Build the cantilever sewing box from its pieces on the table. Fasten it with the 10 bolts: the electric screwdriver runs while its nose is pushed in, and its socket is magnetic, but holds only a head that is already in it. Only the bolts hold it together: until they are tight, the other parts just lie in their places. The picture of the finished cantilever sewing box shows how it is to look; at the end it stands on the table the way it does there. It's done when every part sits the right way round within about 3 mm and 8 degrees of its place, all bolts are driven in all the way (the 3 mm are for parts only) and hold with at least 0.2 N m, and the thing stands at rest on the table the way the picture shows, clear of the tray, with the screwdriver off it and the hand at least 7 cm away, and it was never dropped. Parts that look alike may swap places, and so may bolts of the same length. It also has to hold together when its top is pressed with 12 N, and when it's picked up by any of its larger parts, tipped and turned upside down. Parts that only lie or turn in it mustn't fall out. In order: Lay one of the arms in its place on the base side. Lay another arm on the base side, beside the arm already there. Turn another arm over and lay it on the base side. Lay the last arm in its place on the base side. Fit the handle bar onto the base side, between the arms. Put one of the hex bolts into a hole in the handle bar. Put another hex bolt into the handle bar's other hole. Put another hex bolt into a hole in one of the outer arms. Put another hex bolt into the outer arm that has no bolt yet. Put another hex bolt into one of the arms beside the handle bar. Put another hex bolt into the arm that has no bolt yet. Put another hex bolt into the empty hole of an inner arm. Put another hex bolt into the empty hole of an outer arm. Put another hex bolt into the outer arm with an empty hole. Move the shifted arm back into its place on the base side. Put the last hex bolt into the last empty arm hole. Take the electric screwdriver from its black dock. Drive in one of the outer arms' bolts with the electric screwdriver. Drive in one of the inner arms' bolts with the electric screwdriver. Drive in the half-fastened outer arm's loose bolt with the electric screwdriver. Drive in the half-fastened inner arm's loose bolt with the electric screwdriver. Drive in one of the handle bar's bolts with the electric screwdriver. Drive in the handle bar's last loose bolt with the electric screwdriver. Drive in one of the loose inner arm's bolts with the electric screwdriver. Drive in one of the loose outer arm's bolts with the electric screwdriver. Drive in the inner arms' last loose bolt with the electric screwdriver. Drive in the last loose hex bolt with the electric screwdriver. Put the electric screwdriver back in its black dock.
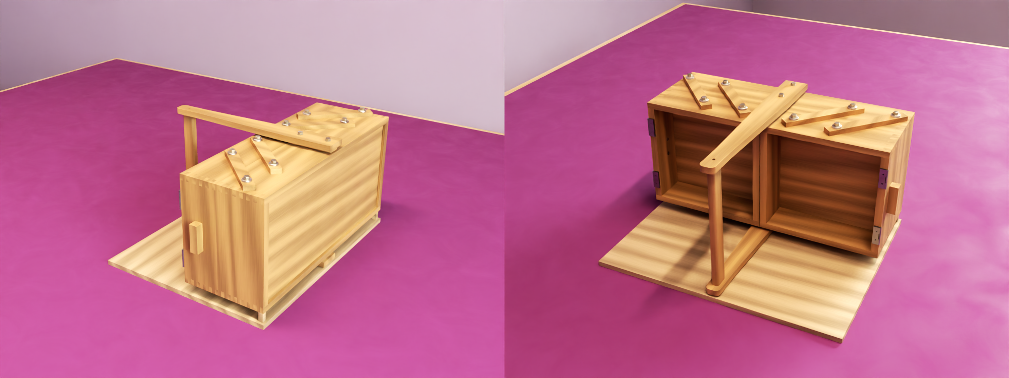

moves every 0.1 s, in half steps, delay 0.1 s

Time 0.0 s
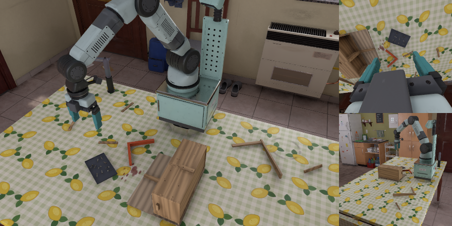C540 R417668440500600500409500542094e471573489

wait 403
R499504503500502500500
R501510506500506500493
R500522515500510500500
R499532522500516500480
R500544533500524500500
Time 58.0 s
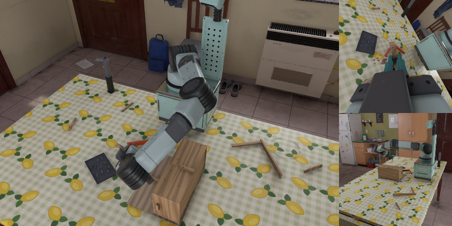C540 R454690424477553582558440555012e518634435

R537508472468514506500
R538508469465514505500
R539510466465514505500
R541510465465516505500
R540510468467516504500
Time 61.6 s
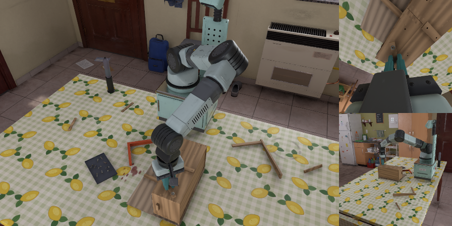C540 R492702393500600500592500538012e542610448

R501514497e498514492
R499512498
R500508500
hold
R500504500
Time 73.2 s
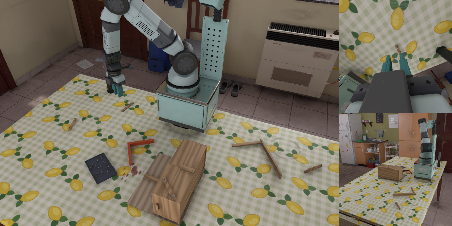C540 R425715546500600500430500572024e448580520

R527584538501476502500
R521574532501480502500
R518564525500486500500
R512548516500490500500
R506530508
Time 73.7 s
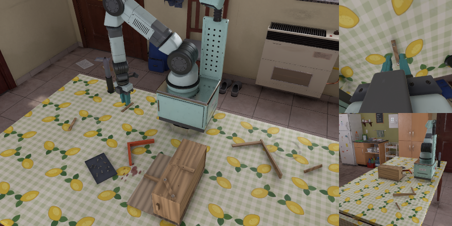C540 R431735555501600500418500558024e439594550

R502514504
R500506500
hold
hold
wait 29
R501504502
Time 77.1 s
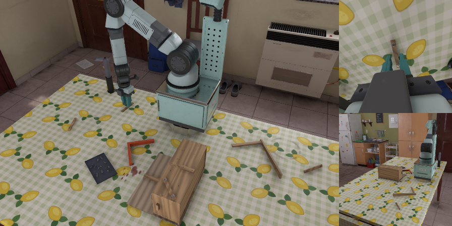C540 R432738555500600500418500557024e439598556

R501512502500500500503
R499520503
R499522503
R499518503500500500496
R500512500
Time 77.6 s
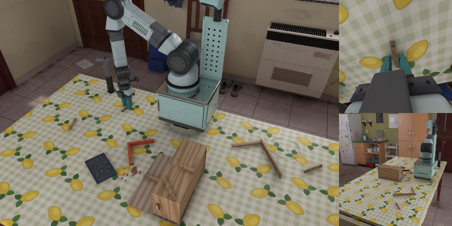C540 R432742556500600500418500557027e438602559

R500506500
R500502500
hold
R500500500500500500486
hold
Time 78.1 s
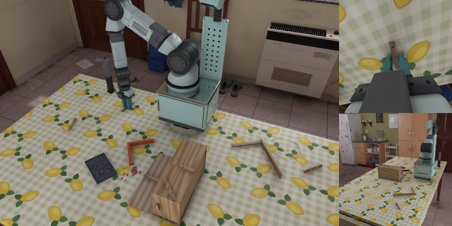C540 R432743556500600500418500557016e437603560

hold
hold
R500500500500500500496
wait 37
R500498500
R499494498
R499488498
R501480497497500499500
R501474493492500497500
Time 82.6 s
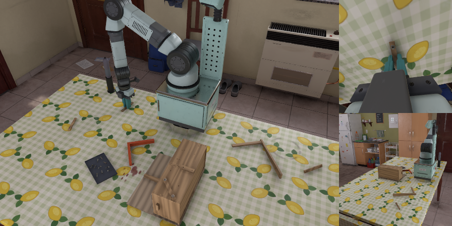C540 R432742556500600500418500557012e437602559

R501470484487500495500
R501468478482500491500e496476449
R499472470476500487500e490486445
R499476465472500487500e488496459
R500478462469500486500
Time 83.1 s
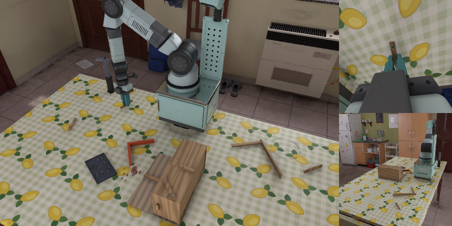C540 R432735551507599487418513556012e438596549

R502478462466500485500
R504478461466500485500
R505476463466500485500
R502476462466500485500
R500476462466500485500
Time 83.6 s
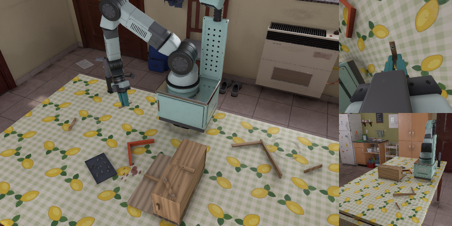C540 R432728541519589459422539548012e436598548

R502476462466500485500
R500474462466500485500
R500474462466500485500
R500474462466500485500
R501476464468500484500
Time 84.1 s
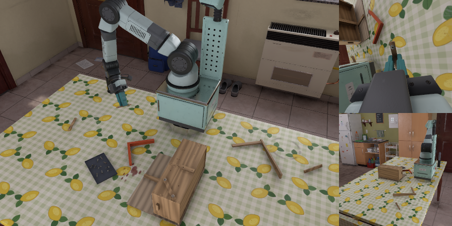C540 R432722531531569435429562533012e434603552

R499474465466500485500
R500474467466500485500
R500472467466500485500
R500472467466500485500e487536510
R498472468467500487500
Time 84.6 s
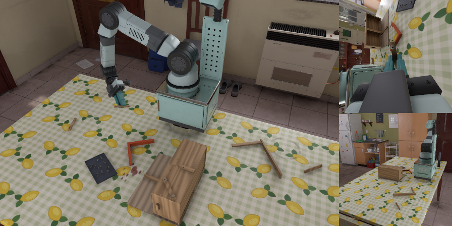C540 R433715522539542418439578511012e431612557

R498472468466500485500
R498470468468502484500
R499470470468502484500
R499470470466500485500
R498472472466500485500
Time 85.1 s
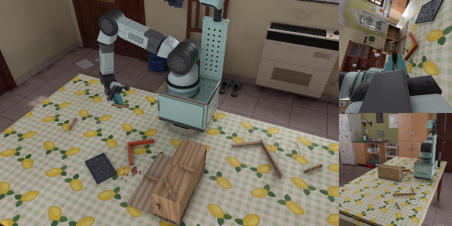C540 R432707513542511410450586487012e428622560

R499474474469500486500
R498478477474500488500
R500482480480500490500
R500486485486500493500
R498492492491500495500
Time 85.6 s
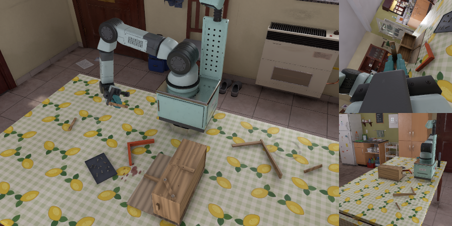C540 R432701507542483411461585465012e426631561

R498496496
hold
hold
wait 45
R498498496
R498494490502502504500
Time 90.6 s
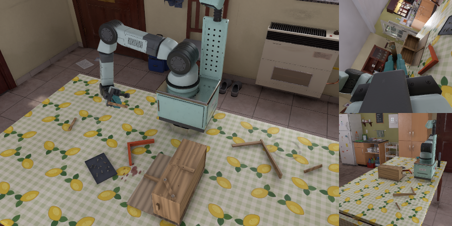C540 R432699506542479412462584462012e426633561

R493488481503502507500
R487482468508500512500
R483476453511500515500
R479468437516502519500
R479464426518502525500
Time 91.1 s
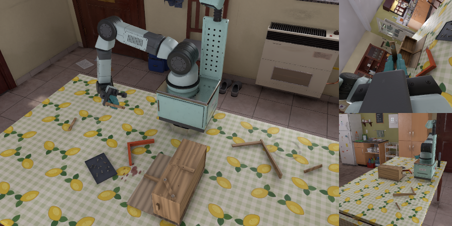C540 R429696499542486410455583466012e426625557

R482460418520500528500
R485460416520500528500
R493464419522500529500
R503468421522498529500
R515476427522496529500
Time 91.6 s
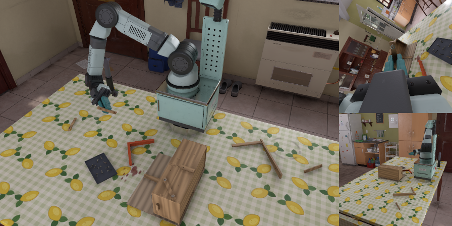C540 R425686478542513410436574481012e431603543

R523484432522494529500
R528492441522494529500
R532496445523494531500
R538502449523492531500
R542506454522492529500
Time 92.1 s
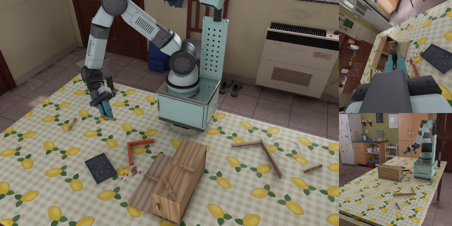C540 R431682461539542418418557491012e442585528

R547506454522490527500
R546504457523490527500
R547504454523488527500
R544506453523488527500
R548506447525486526500
